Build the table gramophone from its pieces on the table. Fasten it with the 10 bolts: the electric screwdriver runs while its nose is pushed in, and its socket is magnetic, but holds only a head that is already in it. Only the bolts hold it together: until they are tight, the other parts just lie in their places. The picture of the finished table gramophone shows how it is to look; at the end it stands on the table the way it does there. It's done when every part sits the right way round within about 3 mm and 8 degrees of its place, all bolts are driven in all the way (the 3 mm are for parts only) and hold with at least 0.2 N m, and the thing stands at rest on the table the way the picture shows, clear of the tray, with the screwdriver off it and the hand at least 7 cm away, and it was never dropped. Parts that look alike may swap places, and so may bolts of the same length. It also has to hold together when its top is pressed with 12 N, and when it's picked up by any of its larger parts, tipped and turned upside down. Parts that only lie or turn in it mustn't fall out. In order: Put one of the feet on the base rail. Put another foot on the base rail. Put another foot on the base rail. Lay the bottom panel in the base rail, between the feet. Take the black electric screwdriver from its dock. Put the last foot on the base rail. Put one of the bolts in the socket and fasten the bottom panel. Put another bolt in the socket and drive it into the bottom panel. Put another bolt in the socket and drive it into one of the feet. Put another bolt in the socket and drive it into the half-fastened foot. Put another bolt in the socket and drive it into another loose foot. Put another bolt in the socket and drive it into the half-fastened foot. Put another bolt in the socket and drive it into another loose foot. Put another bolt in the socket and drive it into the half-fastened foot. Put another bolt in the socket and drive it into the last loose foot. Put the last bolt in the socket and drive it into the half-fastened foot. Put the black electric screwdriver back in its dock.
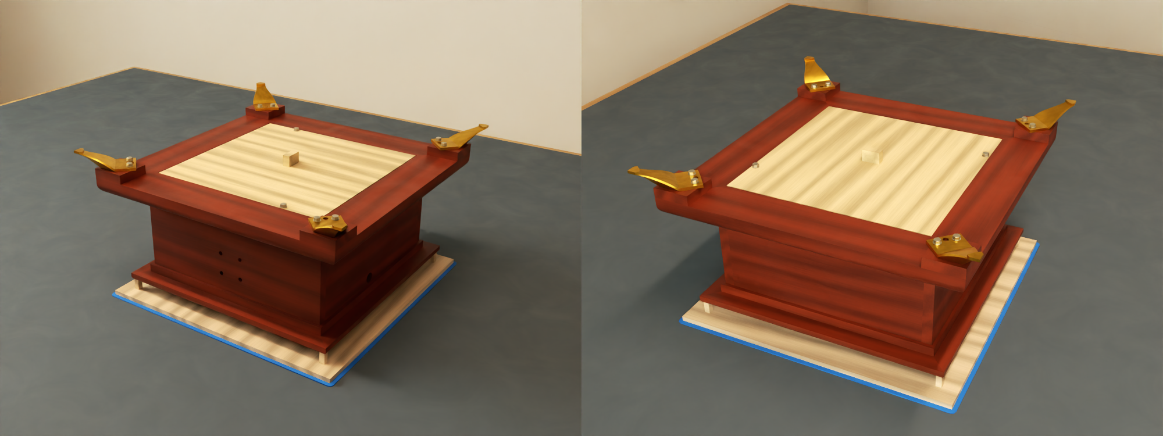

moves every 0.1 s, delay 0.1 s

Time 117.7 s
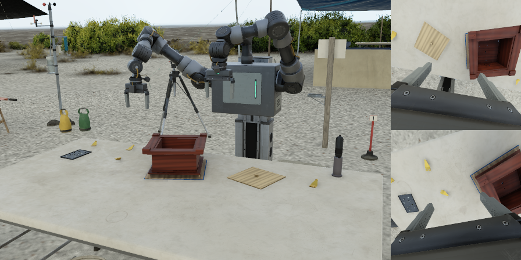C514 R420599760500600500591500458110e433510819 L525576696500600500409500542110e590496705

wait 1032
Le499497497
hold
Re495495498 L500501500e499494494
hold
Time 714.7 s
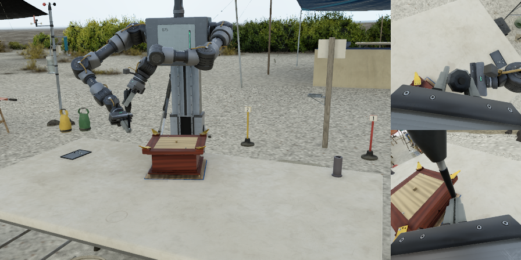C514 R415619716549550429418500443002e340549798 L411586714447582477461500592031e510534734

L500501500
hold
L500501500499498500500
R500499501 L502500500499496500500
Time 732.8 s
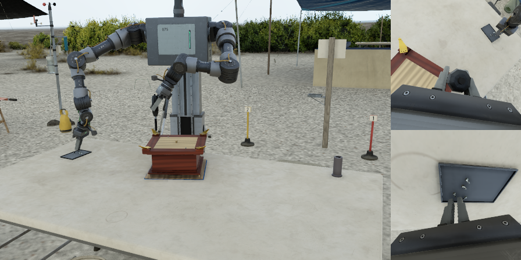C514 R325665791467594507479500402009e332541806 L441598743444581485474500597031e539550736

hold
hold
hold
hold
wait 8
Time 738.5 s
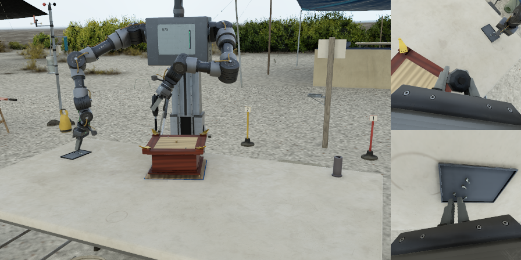C514 R325665791467594507479500402009e332541806 L441598743444581485474500597031e539550736

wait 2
R500500500 L500500500
R500502500500499500500 L499501499
R500504500500498500500 L498503499
R501505500500498500500 L499503500
R501505500 L499503500
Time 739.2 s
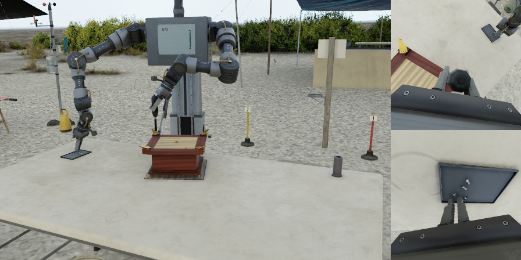C514 R325666791466594507481500402009e333542806 L440599743444581485474500597031e539550736

R501504500 L500502499
R500503501
R499502500 L501501500
R499502500500500500491 L502501501
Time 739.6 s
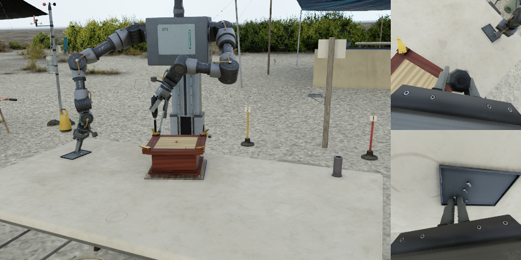C514 R325667791466594506481500402009e333543805 L440600743443581485474500597031e539551737

L502501502
L501501503
L499502502
L497500500
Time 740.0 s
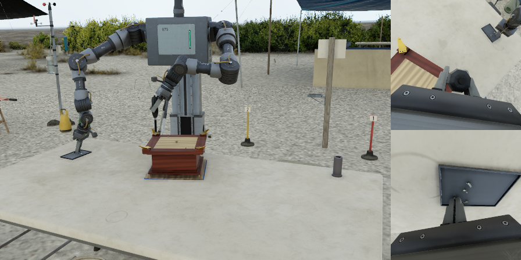C514 R325668791466594506481500402002e333543805 L441600743443581485474501597031e539551737

L498499498
L500498498
hold
L501499501
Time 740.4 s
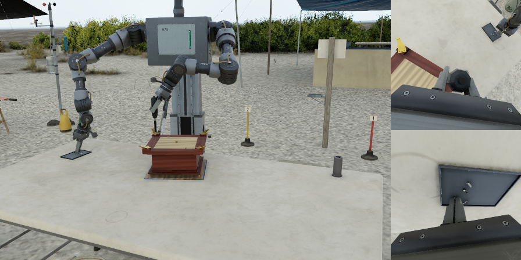C514 R325668791467594506481500402002e333543805 L440600743444581485474500597031e539551737

hold
L500500501
hold
hold
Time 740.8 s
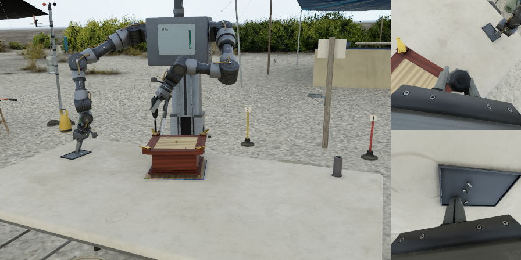C514 R325668791466594506481500402002e333543805 L440600743444581485474500597031e539551737

hold
hold
hold
hold
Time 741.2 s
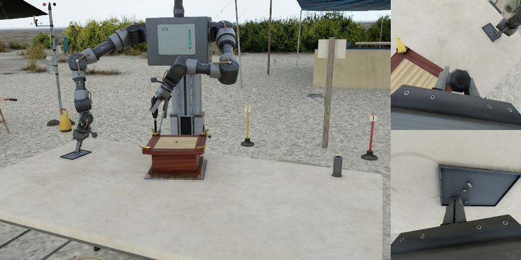C514 R325668791466594506481500402002e333543805 L440601743444581485474500597031e539551737

hold
hold
hold
hold
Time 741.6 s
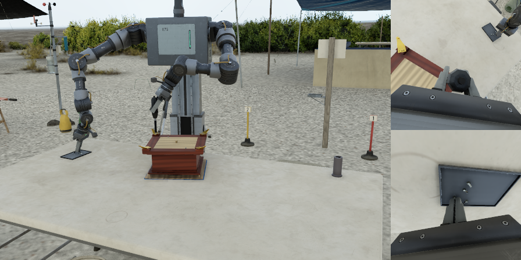C514 R325668791466594506481500402002e333543805 L440601743444581485474500597031e539551737

hold
hold
hold
hold
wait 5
